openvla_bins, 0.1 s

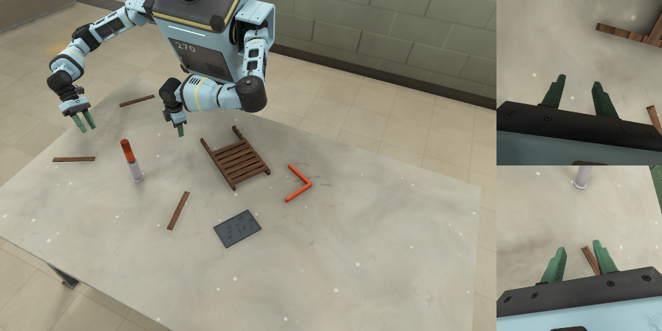R -656 -155 1439, 46 87 19, -29 35 -89, 46. L -288 -149 1448, -4 60 80, 49 71 -51, 46. Base. Camera 1118, 0 -65 -76

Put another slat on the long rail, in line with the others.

120 137 126 144 111 136 106 128 128 128 128 128 128 106 128 128 128
